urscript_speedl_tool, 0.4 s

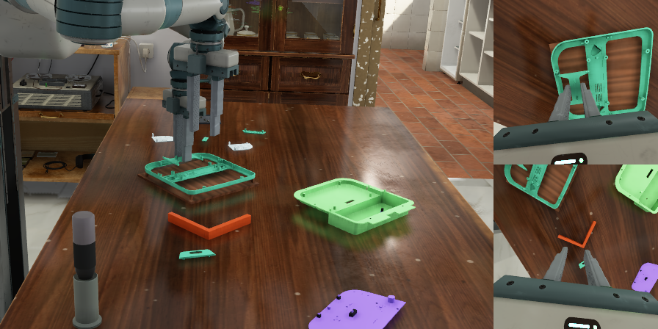R -71 423 1424, 0 100 1, 88 0 -48, 40. L -143 601 1764, 0 100 0, 65 0 -76, 24. Base. Camera 654, 1 33 94, 100 -4 0

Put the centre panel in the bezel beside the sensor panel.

speedl(in_tool([0.000, 0.000, 0.000, 0.00, 0.00, 0.00]), a=5) # right
rq_move(176) # right
speedl(in_tool([0.002, -0.001, 0.018, 0.00, 0.00, 0.00]), a=5) # left
rq_move(223) # left
set_base([0.000, 0.000, 0.000])
